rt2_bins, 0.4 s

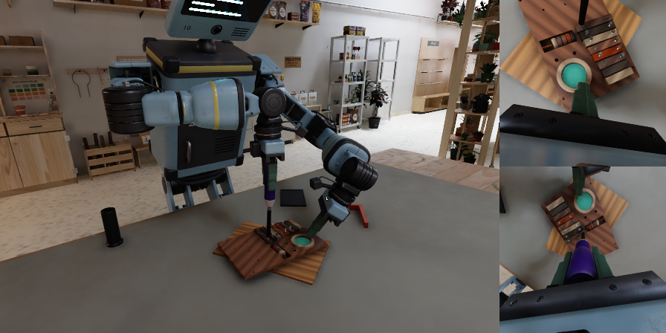R 475 -33 200, 1 0 -100, 94 -34 1, 34. L 533 71 44, -34 -41 -84, -76 64 -1, 0. Base. Camera 1022 -445 472, -80 51 -31, 55 83 -3

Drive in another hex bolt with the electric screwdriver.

0 128 128 128 128 128 128 208 128 128 128 128 128 128 255 128 128 128
